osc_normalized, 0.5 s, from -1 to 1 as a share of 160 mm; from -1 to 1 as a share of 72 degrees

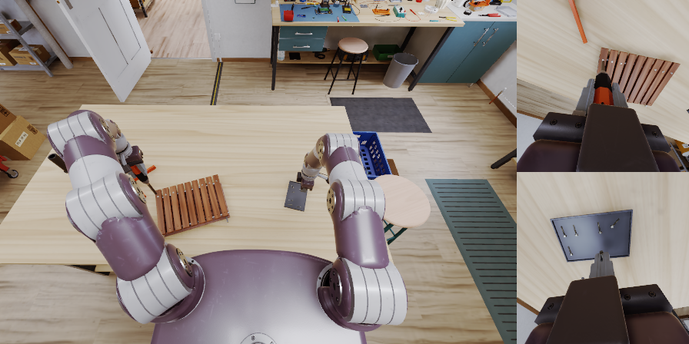R 519 -198 815, 0 0 -100, 99 -15 0, 2. L 474 480 998, -1 -1 -100, 33 -94 0, 31. Base. Camera 15 4 1714, 55 1 -83, 2 -100 0

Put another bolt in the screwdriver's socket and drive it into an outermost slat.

[0.002, -0.001, 0.049, 0.000, 0.000, 0.000, 0.99, 0.000, 0.000, 0.000, 0.000, 0.000, 0.000, 1.00, 0.000, 0.000, 0.000]
